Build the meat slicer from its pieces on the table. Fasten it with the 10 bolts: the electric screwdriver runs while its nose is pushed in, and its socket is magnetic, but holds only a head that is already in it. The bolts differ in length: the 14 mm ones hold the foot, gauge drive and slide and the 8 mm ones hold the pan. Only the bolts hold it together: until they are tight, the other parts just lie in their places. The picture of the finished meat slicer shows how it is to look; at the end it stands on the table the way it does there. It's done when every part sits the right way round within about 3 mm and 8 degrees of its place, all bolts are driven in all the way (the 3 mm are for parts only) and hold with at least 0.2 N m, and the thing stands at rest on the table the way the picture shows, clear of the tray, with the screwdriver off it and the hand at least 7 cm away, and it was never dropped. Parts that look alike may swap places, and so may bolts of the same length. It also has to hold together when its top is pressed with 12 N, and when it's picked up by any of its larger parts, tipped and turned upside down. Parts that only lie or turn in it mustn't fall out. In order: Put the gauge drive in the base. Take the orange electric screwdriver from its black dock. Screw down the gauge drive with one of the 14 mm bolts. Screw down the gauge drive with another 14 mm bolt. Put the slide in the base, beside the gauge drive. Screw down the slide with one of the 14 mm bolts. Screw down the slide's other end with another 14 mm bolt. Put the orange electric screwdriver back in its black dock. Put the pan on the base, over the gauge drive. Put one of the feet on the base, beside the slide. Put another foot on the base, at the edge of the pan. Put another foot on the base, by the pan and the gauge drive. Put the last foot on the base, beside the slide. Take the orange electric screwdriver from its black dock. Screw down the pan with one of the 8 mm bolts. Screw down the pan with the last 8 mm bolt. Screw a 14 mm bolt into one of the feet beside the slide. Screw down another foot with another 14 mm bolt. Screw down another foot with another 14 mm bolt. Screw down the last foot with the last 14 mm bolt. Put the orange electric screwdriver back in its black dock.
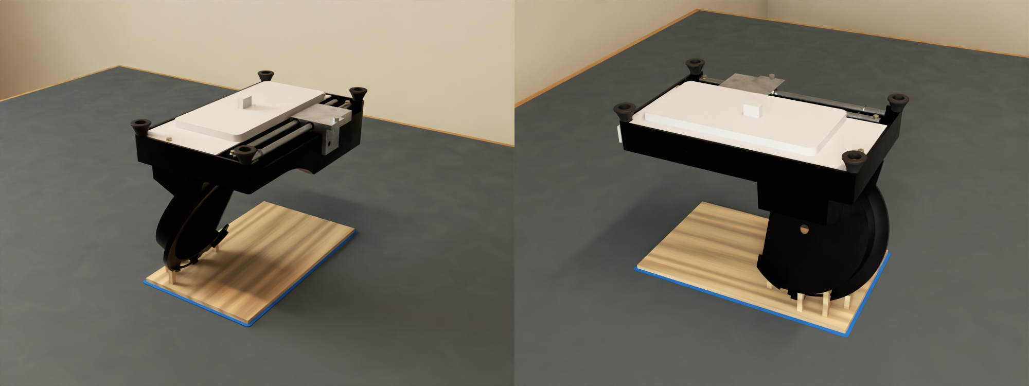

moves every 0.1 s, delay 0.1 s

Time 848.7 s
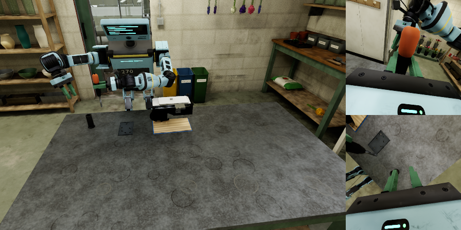C532 R350638516537591484459501409031e302610594 L378627532404499470470499596029e488642595

B507529501
B506526501
B505522500
B504517500
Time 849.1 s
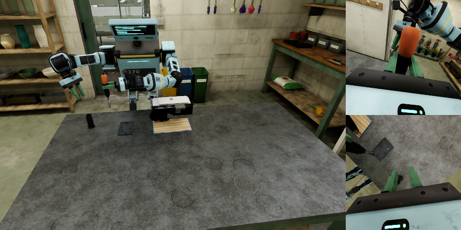C532 R363638514537591484459501409031e316610592 L391627530405499470470499595029e501642593

B503511500
B501505500
hold
hold
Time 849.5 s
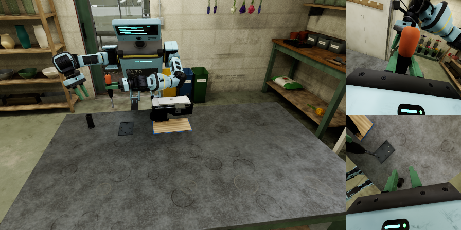C532 R368638513537591484459501409031e321610591 L395627529405499470470499596029e507642593

hold
hold
hold
hold
